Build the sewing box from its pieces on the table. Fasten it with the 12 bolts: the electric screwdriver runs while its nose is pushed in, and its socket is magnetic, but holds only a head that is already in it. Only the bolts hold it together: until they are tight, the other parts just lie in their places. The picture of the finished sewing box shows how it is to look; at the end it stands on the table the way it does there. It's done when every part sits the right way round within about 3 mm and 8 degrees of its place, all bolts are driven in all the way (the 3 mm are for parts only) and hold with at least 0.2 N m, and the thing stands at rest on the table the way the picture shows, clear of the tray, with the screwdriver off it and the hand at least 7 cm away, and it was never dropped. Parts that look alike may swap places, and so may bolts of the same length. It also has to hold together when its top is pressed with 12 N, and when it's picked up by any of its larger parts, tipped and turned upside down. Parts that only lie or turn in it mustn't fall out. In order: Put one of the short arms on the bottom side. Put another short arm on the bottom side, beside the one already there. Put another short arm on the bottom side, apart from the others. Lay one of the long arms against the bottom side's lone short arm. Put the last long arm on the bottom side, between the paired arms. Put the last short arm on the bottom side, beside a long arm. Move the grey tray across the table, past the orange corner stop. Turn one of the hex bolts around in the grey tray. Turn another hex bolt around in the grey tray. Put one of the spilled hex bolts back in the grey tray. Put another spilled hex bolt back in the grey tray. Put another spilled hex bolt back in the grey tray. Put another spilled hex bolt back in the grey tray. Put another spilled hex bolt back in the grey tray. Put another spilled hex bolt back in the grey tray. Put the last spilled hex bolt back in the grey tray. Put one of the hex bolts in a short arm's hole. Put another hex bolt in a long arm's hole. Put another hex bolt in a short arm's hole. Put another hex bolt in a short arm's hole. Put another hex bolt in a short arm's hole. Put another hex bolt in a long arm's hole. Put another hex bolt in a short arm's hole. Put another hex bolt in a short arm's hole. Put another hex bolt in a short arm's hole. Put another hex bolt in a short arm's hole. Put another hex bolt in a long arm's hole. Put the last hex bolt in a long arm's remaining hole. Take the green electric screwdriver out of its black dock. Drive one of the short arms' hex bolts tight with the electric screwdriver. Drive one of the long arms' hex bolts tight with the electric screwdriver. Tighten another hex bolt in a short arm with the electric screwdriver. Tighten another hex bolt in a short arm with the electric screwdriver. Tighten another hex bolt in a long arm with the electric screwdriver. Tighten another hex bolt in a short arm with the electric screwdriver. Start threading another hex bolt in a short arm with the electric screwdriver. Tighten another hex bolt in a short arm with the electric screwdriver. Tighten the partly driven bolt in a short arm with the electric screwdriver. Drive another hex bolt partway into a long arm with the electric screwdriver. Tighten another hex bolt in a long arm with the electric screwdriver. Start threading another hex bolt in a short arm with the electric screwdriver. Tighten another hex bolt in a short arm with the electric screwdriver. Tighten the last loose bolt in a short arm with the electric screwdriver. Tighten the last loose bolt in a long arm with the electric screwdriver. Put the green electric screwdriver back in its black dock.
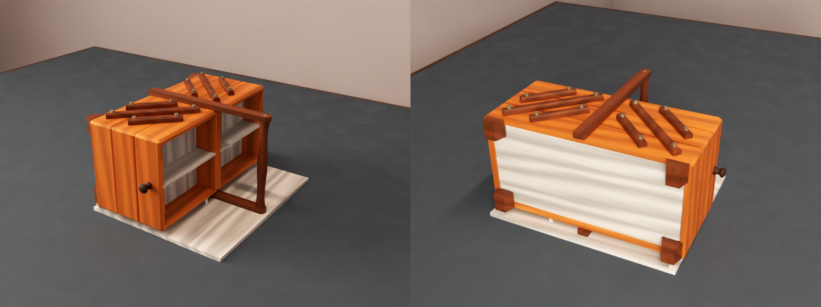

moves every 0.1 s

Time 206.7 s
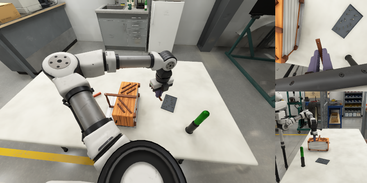C549 R529619348501600501592499540009e445550314 E505549

R445497497499488501500
R446499496500487501500
R450501495500488501500
R456501496500490500500
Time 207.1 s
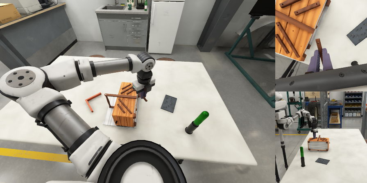C549 R507620346500600500583500556009e431551298 E505549

R462503497500493500500
R468505499500495500500
R474508499e489508482
R481509500
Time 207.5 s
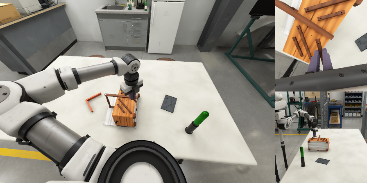C549 R493621345501600500578499562009e424553287 E505549

R487509499500499501500
R493508500
R498506499
hold
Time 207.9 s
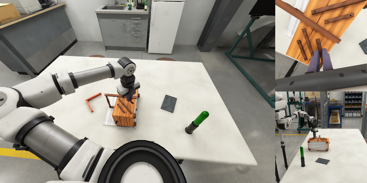C549 R490625345500600500578500563009e423554285 E505549

R500500500
hold
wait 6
R500502500
R499505499
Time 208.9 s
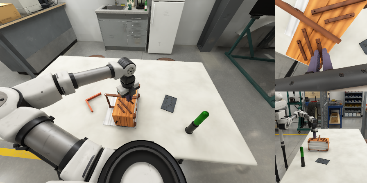C549 R490625345500600500578500563009e423554285 E505549

R498509499
R497513498
R498514498
R498511499
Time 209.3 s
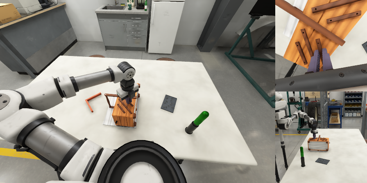C549 R489630344500600500578500563009e422556285 E505549

R499509500
R500508500
R501507500
R500505500500500500510
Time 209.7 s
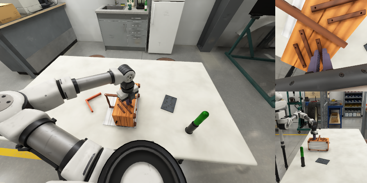C549 R489633344500600500578500563009e422558285 E505549

R500503500
hold
hold
hold
